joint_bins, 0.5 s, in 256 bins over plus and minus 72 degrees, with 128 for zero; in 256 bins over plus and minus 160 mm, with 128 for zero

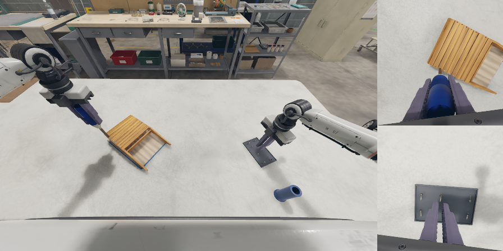R joints 49 58 -64 88 -107 79 98, 457 -367 36, -2 5 -100, -95 -30 0, 9. L joints 69 61 -64 87 -100 97 22, 489 406 198, 1 0 -100, -1 -100 0, 37. Torso joints 405. Base. Head 0 52. Camera 145 0 607, 62 0 -79, 0 -100 0

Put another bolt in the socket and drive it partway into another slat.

128 128 128 128 128 128 128 19 128 128 128 127 128 127 128 0 128 128 128 128 128 128
